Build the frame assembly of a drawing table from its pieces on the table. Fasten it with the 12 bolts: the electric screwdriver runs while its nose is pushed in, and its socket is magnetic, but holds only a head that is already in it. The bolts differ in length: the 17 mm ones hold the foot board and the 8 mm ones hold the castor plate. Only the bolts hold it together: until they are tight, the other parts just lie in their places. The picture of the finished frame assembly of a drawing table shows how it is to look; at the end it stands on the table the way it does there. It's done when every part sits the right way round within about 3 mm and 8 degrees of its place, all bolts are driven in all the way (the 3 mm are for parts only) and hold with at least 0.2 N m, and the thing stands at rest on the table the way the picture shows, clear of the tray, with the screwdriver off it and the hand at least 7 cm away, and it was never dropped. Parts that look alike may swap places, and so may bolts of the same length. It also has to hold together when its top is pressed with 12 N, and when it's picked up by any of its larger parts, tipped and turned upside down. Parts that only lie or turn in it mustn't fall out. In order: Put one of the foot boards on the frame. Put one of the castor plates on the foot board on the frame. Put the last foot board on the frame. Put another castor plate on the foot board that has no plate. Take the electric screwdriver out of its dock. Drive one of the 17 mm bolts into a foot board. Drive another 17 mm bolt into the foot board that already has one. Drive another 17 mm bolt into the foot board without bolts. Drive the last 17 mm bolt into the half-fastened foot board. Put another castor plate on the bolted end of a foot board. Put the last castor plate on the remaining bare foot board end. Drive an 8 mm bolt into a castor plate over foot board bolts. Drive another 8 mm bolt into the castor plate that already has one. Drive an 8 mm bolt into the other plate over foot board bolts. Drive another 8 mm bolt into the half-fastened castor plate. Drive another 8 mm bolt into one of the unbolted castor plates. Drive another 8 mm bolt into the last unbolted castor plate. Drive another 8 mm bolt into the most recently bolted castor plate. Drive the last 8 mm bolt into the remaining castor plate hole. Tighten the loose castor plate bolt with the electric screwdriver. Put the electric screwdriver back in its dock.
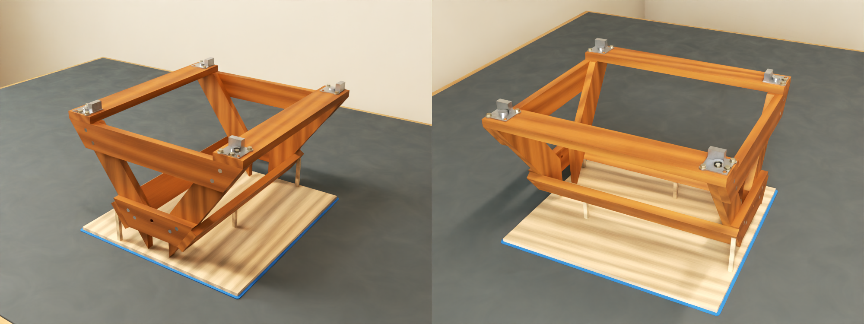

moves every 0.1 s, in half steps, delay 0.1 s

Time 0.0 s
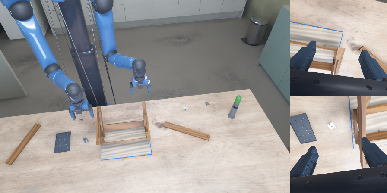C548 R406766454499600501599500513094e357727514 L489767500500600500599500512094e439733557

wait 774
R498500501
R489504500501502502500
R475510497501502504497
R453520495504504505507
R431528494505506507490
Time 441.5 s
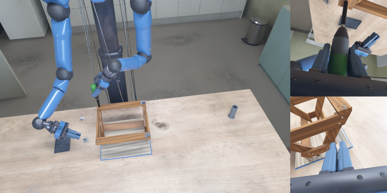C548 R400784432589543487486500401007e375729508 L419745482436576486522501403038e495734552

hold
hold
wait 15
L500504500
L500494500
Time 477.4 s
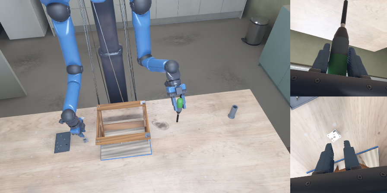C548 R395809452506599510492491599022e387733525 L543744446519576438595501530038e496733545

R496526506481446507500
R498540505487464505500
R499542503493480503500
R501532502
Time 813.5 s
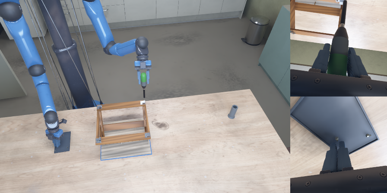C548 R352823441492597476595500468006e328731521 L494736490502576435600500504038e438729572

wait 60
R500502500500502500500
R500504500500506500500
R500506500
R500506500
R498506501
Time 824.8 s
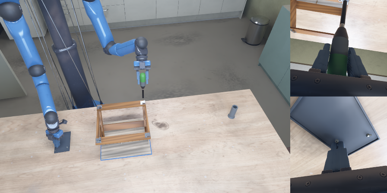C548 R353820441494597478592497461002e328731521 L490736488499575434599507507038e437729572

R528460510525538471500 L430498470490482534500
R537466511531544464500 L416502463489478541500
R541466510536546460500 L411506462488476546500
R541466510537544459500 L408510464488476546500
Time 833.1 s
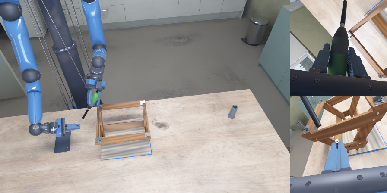C548 R400781447585540534532512406002e332721496 L417740452492571430586541532038e417731567

R514512503470468510500 L432480459516520439500
R507506501481482507500 L443484467512516450500
R501502502491492504500 L464508480506510467500
R501498502 L483526490503506481500
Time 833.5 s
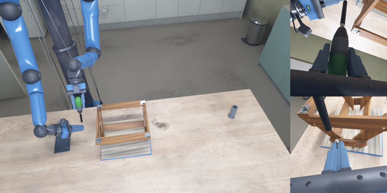C548 R402784447576550540547500412002e335718492 L405738445511576436597505523038e410726554

L495530498
L501522502
L503510503
hold
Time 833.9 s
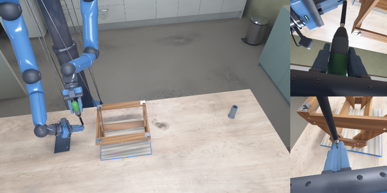C548 R403783447576551540547499412002e335718492 L404744444514576437598500521038e410727555

hold
R498498501
hold
hold
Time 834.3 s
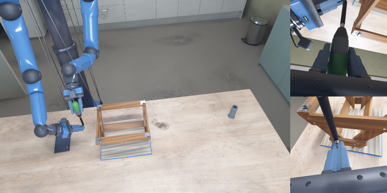C548 R402783447576551540547500412002e335719492 L404744444514576437598500521038e410727555

hold
hold
hold
hold
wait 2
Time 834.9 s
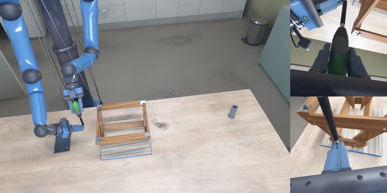C548 R402783447576551540547500412002e335719492 L404744444514576437598500521038e410727555

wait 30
L498498501
L498502501
hold
L501502502
L501502502
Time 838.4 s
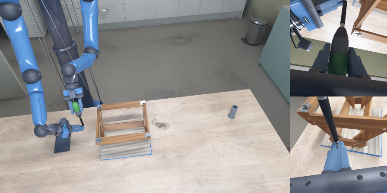C548 R402783447576551540547500412002e335719492 L404745444514576437598500521038e410727556

hold
L499500503
hold
L499500503
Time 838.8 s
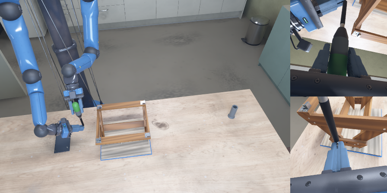C548 R402783447576551540547500412002e335719492 L404745444514576437598500521038e410727556

hold
L501502502500498500500
L501500502500492500500
L501500502500488500500
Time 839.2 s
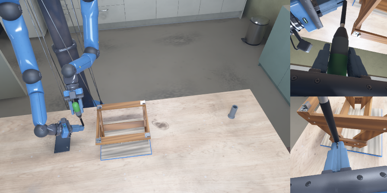C548 R402784447576551540547500412002e335719492 L404746444516576437597500524038e409727556

L501498502500486500500
L501498502500486500500
L501498502502486499500
L501498502502488499500
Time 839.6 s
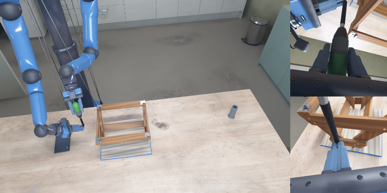C548 R402783447576551540547500412002e335719492 L405746444523576439594500534038e408726555

hold
hold
hold
hold
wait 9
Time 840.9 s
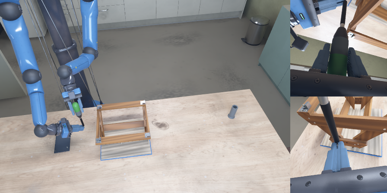C548 R402783447576551540547500412002e335719492 L405746444524576440593500537038e408726554

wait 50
R500500500500500500514
R500500500500500500507
hold
hold
hold
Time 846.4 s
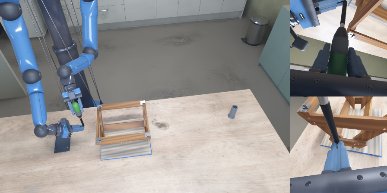C548 R403783447576551540547500412007e336718492 L405746445524576440593499537038e408726554

hold
hold
L498490501
L498480501
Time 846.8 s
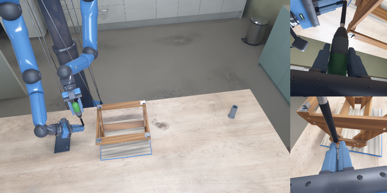C548 R402783447576551540547500412008e335718492 L405745444524576440593499537038e408726554

L511466500
L527456498500498500500
L555458491501496502500
L583468486503494501500
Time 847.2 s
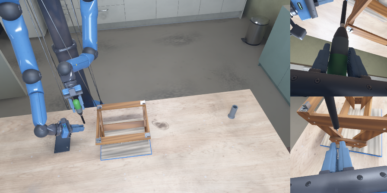C548 R402783447576551540547500412008e335718492 L414736443525577441592500539038e409724550

R498502501496496500500 L602480485502494499500
R494508500487492501503 L604488484502496499500
R484516498476482503503 L602494485504496499500
R475526497464470506503 L600494486
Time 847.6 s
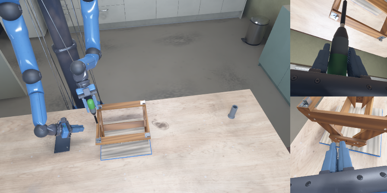C548 R400786447571557541556489418011e335718492 L436735439527578444591498542038e417722545

R469532493455462505500 L600492486502500499500
R467536492453456506496 L600494486
R464536491451454507500 L602494485502500499500
R464536491451454507500 L601498487502502499500
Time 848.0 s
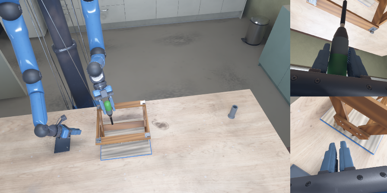C548 R392794445555575537580467449003e336718492 L459734435527579445591497541038e426718540

R464538491453452506500 L601496487
R466538490453452506495 L601494487498502501500
R466536490453452506500 L599492488498504501500
R467534487455452505500 L597494489497504499500
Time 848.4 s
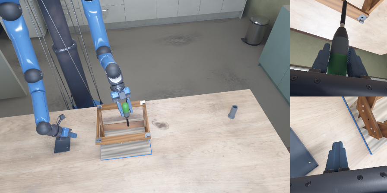C548 R386802443541587527591460489000e336721497 L479734432525579444592498539038e437713536

R467532487455450505500 L597496489496502500500
R470532489455450507500 L598498491494500500500
R470530489456450509500 L579508494493500499500
R469528487456450509500 L550524497
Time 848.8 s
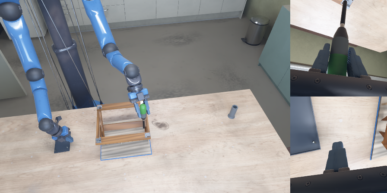C548 R379809440529595510588470537000e334725504 L500735429525577441593500538038e447707533

R471526486456450509500 L523530499
R472526485457450511500 L504526500
R475530486463456511500 L494516500
R481538490473468509500 L494506500
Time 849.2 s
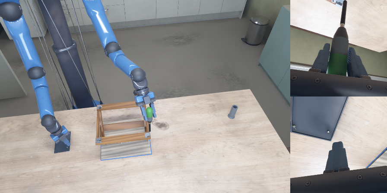C548 R373816436522597489568493573000e332728511 L503741429525576440593499538038e448706533

R490536496485482506500
R497528499
R500516500
hold
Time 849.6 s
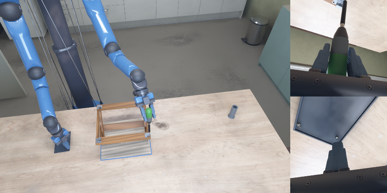C548 R372822436520597485562500578000e332728510 L503741429525576440593499538038e448706533

R500500500
hold
hold
hold
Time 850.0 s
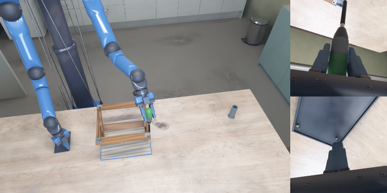C548 R372822436520597485562499578000e332728510 L502741429525576440593499538038e448706533

hold
hold
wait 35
R498502501497500499500 L500500500
R498504501 L500502500
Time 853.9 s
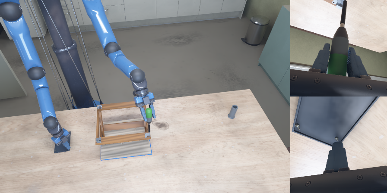C548 R372822436520597484562500578000e332728510 L503741429525576440593499538038e448706533

R499506503 L498500501
R499504503 L498500501
R493500505
R489498509 L498500501
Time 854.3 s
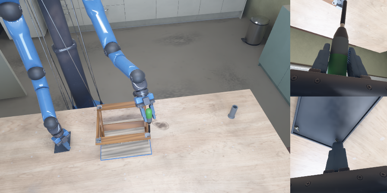C548 R371824436520597484562500578000e332728511 L502742429525576440593499538038e448706533

R487500512 L498500501
R487500512 L498502501
R487500512 L498502501
R487500512
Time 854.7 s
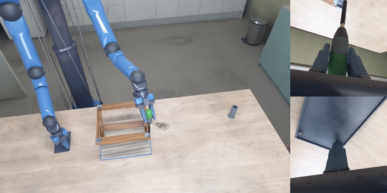C548 R368823438521596483563500578000e330729514 L502743429525576440593499538038e448706533

R487500510 L501500502
R489500509 L501500502
R491500506 L499500503
hold
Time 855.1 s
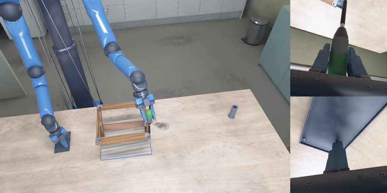C548 R366823440521596484562500578000e329730517 L503743429525576440593500538038e448706533

R503498497 L498500501
R507496495500500500514
R507492495500500500508
R503490497
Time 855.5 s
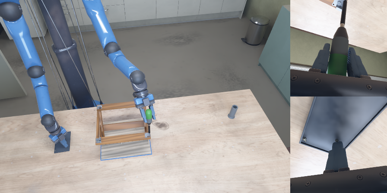C548 R367823440520597484562500578000e329730516 L502744429525576440593499538038e448706533

R504492499
R502494499
hold
hold
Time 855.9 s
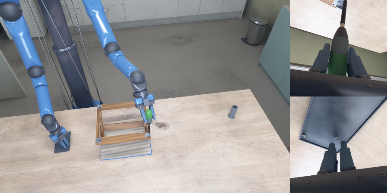C548 R367821439520597484562500578006e329730516 L502744429525576440593499538038e448706533

hold
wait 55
L500504500
L500512500
L500514500
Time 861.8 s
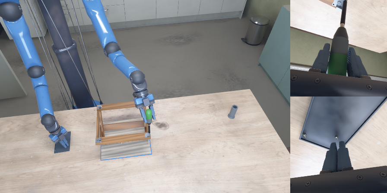C548 R367821439521596484562500578006e329730516 L502744429525576440593499538038e448706533

hold
hold
hold
hold
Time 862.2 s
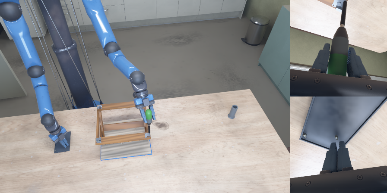C548 R367821439521596484562500578006e329730516 L502744429525576440593499538038e448706533

hold
R500504500
R500508500
R500506500
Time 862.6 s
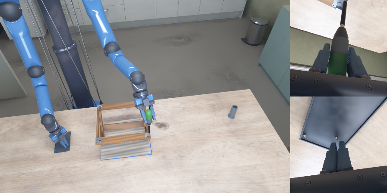C548 R367822439521596484562500578006e329730516 L502744429525576440593499538038e448706533

hold
hold
hold
hold
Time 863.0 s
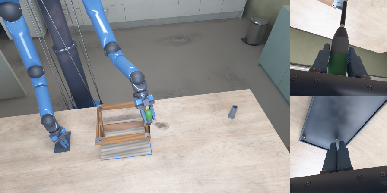C548 R367822439521596484562500578006e329730516 L502744429525576440592499538038e448706533

hold
L500510500
hold
hold
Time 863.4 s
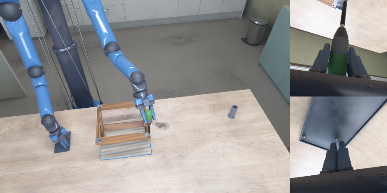C548 R367822439521596484562500578006e329730516 L502745429525576440592499538038e448706533

hold
hold
hold
hold
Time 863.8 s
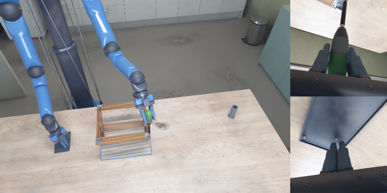C548 R367822439521596484562500578006e329730516 L502745429525576440592499538038e448706533

hold
hold
hold
hold
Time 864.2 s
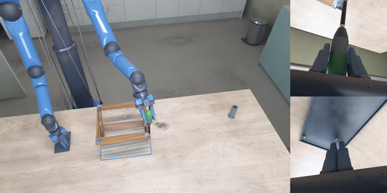C548 R367822439521596484562500578006e329730516 L502745429525576440592499538038e448706533

hold
hold
hold
L500508500
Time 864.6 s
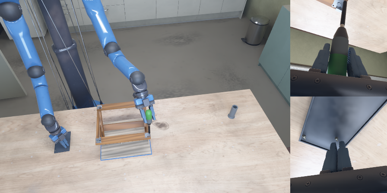C548 R367822439521596484562500578006e329730516 L502745429525576440592499538038e448706533

hold
hold
L500508500
hold
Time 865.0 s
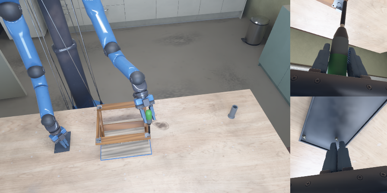C548 R367822439521596484562500578006e329730516 L502745429525576440592499538038e448706533

hold
L500508500
hold
hold
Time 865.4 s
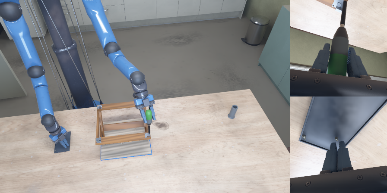C548 R367822439521596484562500578006e329730516 L502745429526576440592499539038e448706533

hold
hold
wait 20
L500504500
L500494500
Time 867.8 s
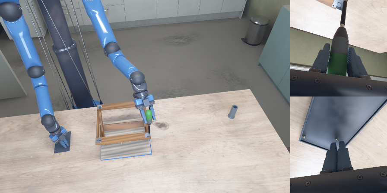C548 R367822439521596484562500578006e329730516 L502745429525576440592499538038e448706533

L500484500
L500474500
L500462500
L497466503
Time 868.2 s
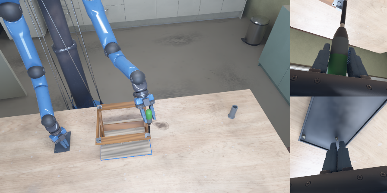C548 R367823439520597484562500578006e329730516 L503741428525577441593500538038e448706533

L497476503
L501488502
hold
L500498500
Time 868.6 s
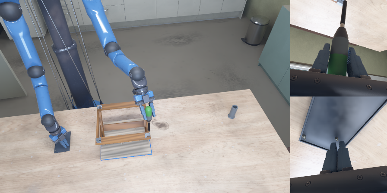C548 R367823439520597484562500578006e329730516 L502738429525576440593499538038e448706532

hold
hold
hold
hold
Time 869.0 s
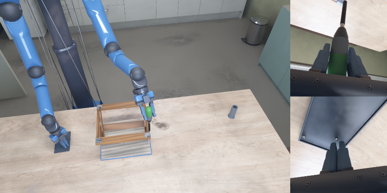C548 R367823439520597484562500578006e329730516 L502738429525576440593499538038e448706532

hold
hold
hold
hold
hold
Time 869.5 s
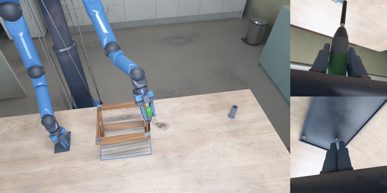C548 R367823439520597484562500578006e329730516 L502738429525576440593499538038e448706532

hold
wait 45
R500502500
R499506498501502502500
R497506499
